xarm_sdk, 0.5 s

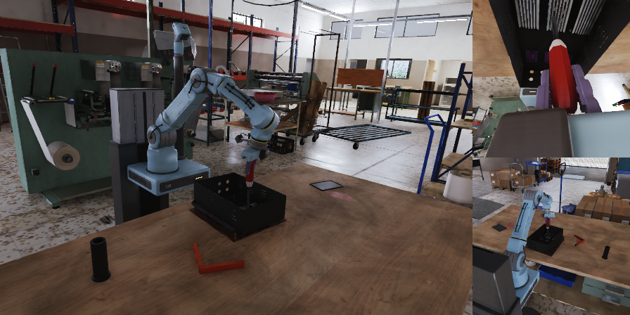R 624 34 207, -20 -6 -98, 25 -97 0, 27. Base. Camera 1338 -778 559, -67 69 -28, 70 71 4
arm.set_servo_cartesian([624.5, 34.3, 206.6, 179.8, 11.9, 14.6])
arm.set_gripper_position(316)
base.move(0.0, 0.0, 0.0)

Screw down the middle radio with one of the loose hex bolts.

arm.set_servo_cartesian([624.3, 34.1, 203.8, 180.1, 12.1, 14.6])
arm.set_gripper_position(3)
base.move(0.0, -0.1, 0.0)
